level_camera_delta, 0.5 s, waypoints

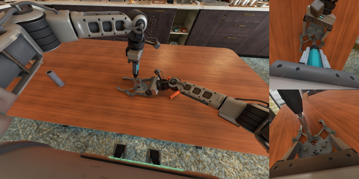R 37 448 381, -83 45 33, 37 0 93, 103. L 7 309 378, 0 100 0, -26 0 -97, 30. Base. Head 8 52. Camera 1241, 0 79 62, 100 0 0

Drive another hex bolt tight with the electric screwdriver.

R502519496498498496500 L500486500499501500490 B500500500 E500500
